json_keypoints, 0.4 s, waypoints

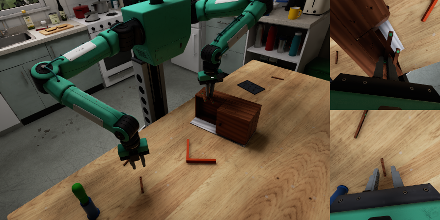R 486 -523 856, 1 3 -100, 48 88 3, 30. L 456 -46 947, 0 0 -100, -57 -82 0, 9. Base. Camera 1002 -740 1544, -63 47 -61, 65 75 -10
{"right": {"points": [484.3, -526.6, 976.0, 474.0, -544.6, 855.2, 497.7, -501.0, 856.9]}, "left": {"points": [456.4, -45.4, 1066.8, 448.3, -57.5, 946.8, 464.6, -33.7, 946.8]}, "base": [0.0, 0.0, 0.000]}

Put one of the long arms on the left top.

{"right": {"points": [485.9, -533.6, 949.6, 474.1, -555.7, 829.6, 497.9, -512.2, 829.5]}, "left": {"points": [456.3, -45.0, 1066.1, 450.6, -53.7, 946.1, 461.9, -37.1, 946.1]}, "base": [0.0, 0.2, 0.000]}
